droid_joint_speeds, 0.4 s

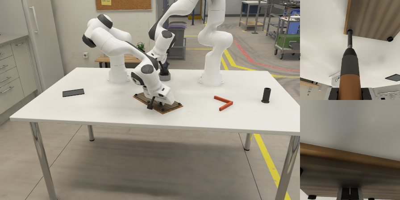R joints -16 62 55 108 -33 49 -98, 498 25 790, -39 23 -89, -50 -87 0, 2. L joints 35 2 25 146 54 31 -112, 271 -65 930, -26 -40 -88, 82 -57 1, 30. Camera 1842 161 1439, -90 -14 -42, -14 99 -3

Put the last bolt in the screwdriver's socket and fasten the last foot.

[0.01, 0.01, -0.01, 0.00, -0.01, -0.01, 0.00, 1.00, -0.01, -0.07, 0.00, 0.00, -0.05, 0.06, 0.06, 1.00]
